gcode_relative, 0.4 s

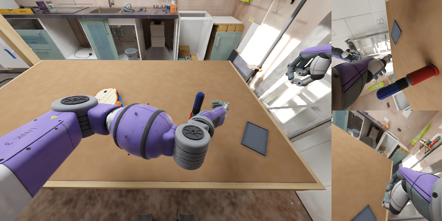R 482 -401 1031, 0 0 -100, 98 -17 0, 0, tips 17 36 107, 19 56 108, 6 43 71, -10 41 64. L 455 -135 935, 92 9 -38, -8 100 5, 0, tips 64 -96 80, 23 -81 105, 5 -84 111, -14 -79 106. Base. Head 0 50. Camera 180 0 1249, 64 0 -77, 0 -100 0

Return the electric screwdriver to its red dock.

T1 G91 G1 X0.0 Y0.0 Z0.0 A0.0 B0.0 C0.0 S24.9
T1 M100 (thumb) -0.2 -10.4 0.5
T1 M100 (index) -1.4 8.6 -0.8
T1 M100 (middle) 0.0 1.0 1.5
T1 M100 (ring) 0.0 0.0 1.2
T2 G91 G1 X0.0 Y0.0 Z0.0 A0.0 B0.0 C0.0 S0.4
